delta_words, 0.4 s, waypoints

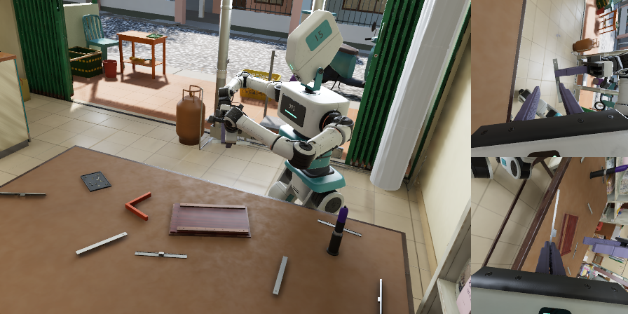R 10 759 1612, 4 71 -70, 4 -71 -71, 3. L 32 696 1501, -4 71 71, -3 -71 71, 50. Base. Camera 1703, 4 46 89, 100 -9 0

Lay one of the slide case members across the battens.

R right 1 up 1 near 19 ccw 2 close 3 L right 6 near 18 ccw 3 B500500439
